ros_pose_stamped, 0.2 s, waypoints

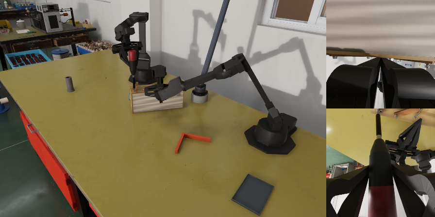R 381 -124 280, 17 72 -67, -97 24 0, 35. L 274 -67 135, -53 -79 -31, 84 -55 -1, 0. Camera 1002 781 664, -58 -64 -50, -74 67 1
right_pose: {position: {x: 0.3814, y: -0.1241, z: 0.2804}, orientation: {x: -0.565, y: 0.718, z: 0.251, w: 0.319}}
right_gripper: {position: 0.0354}
left_pose: {position: {x: 0.2739, y: -0.0668, z: 0.1346}, orientation: {x: 0.711, y: 0.387, z: -0.518, w: 0.274}}
left_gripper: {position: 0.0000}

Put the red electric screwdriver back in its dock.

right_pose: {position: {x: 0.3814, y: -0.1231, z: 0.2795}, orientation: {x: -0.559, y: 0.724, z: 0.248, w: 0.320}}
right_gripper: {position: 0.0259}
left_pose: {position: {x: 0.2737, y: -0.0660, z: 0.1347}, orientation: {x: 0.713, y: 0.388, z: -0.516, w: 0.272}}
